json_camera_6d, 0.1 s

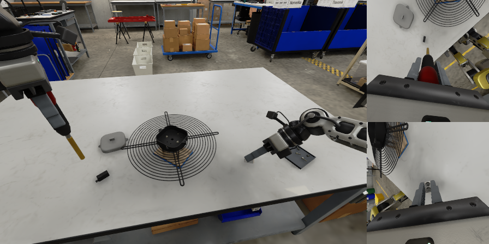R 225 119 536, -67 57 47, 60 4 80, 15. L -262 -13 324, 1 76 65, 63 50 -59, 35. Base. Head 0 40. Camera 1243, 0 -77 -64
{"right": {"position": [0.225, 0.119, 0.536], "rotation": [-0.439, -0.819, 0.370, 0.597, 0.042, 0.801], "gripper": 0.015}, "left": {"position": [-0.262, -0.013, 0.324], "rotation": [0.773, -0.417, 0.478, 0.634, 0.498, -0.592], "gripper": 0.035}, "base": [0.000, 0.000, 0.000], "head": [0.000, 0.697]}

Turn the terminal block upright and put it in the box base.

{"right": {"position": [0.224, 0.119, 0.537], "rotation": [-0.504, -0.861, 0.063, 0.476, -0.217, 0.853], "gripper": 0.009}, "left": {"position": [-0.262, -0.013, 0.324], "rotation": [0.773, -0.416, 0.478, 0.634, 0.498, -0.592], "gripper": 0.025}, "base": [0.000, 0.000, 0.000], "head": [-0.002, 0.697]}
